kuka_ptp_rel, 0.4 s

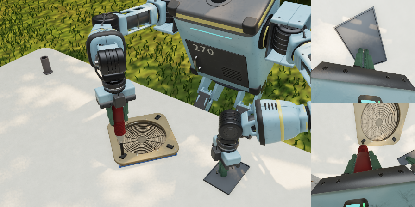R joints 122 13 -85 65 90 -97 -8, 609 -76 203, 0 -1 -100, -87 49 0, 36. L joints 108 50 -100 111 -104 76 -156, 459 234 15, 0 0 -100, 64 77 1, 6. Torso joints 383. Base. Camera 1142 477 837, -63 -48 -61, -59 81 -2

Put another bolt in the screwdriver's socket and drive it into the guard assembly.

R: PTP_REL {A1 -1.15, A2 -0.07, A3 -0.44, A4 -0.24, A5 -0.39, A6 0.82, A7 -0.24}
R: GRIP(25.6)
L: PTP_REL {A1 -0.88, A2 -0.33, A3 -0.42, A4 -0.70, A5 -0.40, A6 -0.67, A7 -0.19}
L: GRIP(0.0)
SET_torso({t1 5.6})
